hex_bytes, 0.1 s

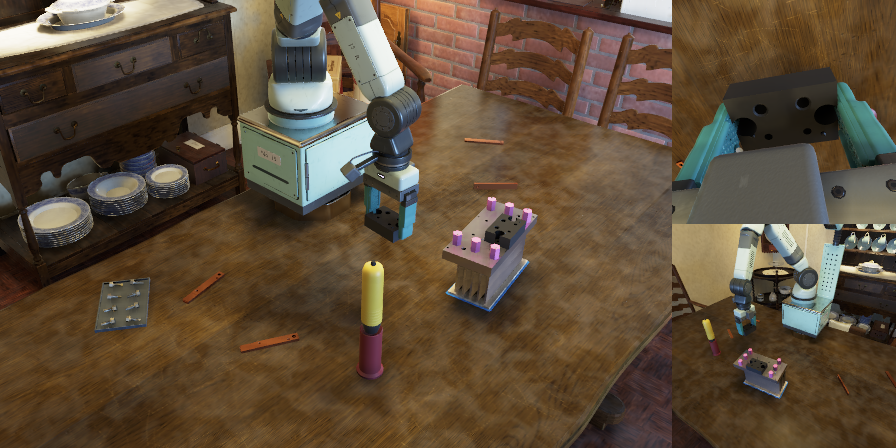R 97 694 1062, 0 100 0, 66 0 -75, 77. Camera 877, 0 55 84, 100 0 0

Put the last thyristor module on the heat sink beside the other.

87782C7D58007FE8DF49C
